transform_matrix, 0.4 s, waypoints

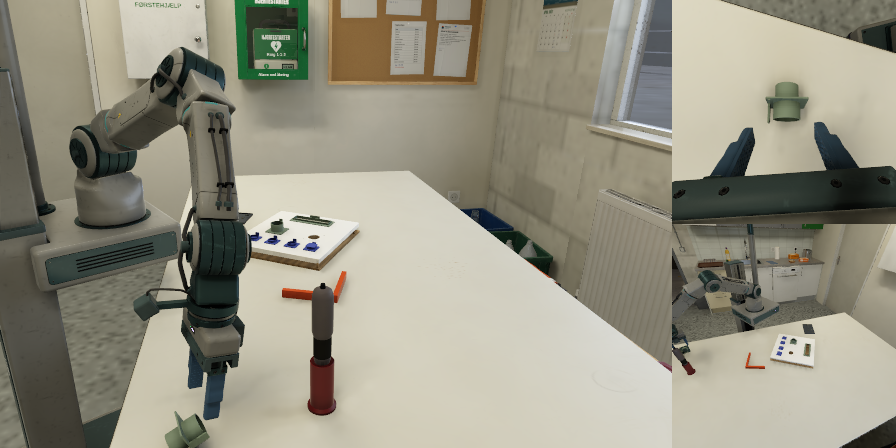R -16 -613 90, -16 3 -99, 15 99 1, 65. Base. Camera -253 -1186 569, 60 72 -34, 77 -64 2
matrix: -0.976 0.148 -0.162 -0.016 0.146 0.989 0.029 -0.613 0.164 0.005 -0.986 0.090; gripper: 0.065
base: 0.000 0.000 0.000

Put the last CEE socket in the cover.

matrix: -0.958 0.235 -0.167 -0.018 0.231 0.972 0.042 -0.613 0.172 0.002 -0.985 0.082
